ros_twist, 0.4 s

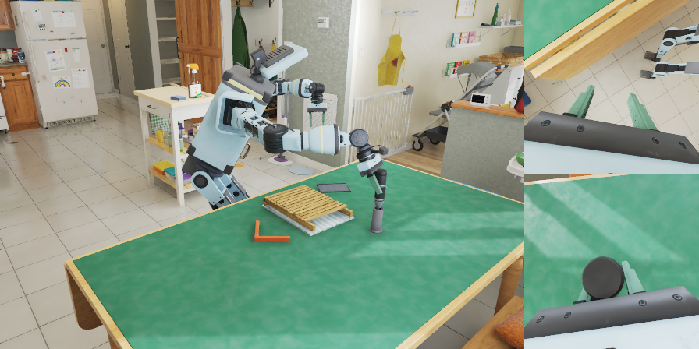R 656 -601 180, 45 -26 -85, -51 -86 -1, 36. L 434 303 181, 6 -34 -94, -100 -1 -6, 60. Base. Camera 365 -2043 804, -10 92 -37, 99 11 0

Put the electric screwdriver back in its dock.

right_twist: {linear: {x: -0.002, y: 0.002, z: -0.010}, angular: {x: 0.00, y: 0.00, z: 0.00}}
right_gripper: {position: 0.026}
left_twist: {linear: {x: 0.000, y: 0.000, z: 0.000}, angular: {x: 0.00, y: 0.00, z: 0.00}}
left_gripper: {position: 0.060}
cmd_vel: {linear: {x: 0.000, y: 0.000}, angular: {z: 0.000}}
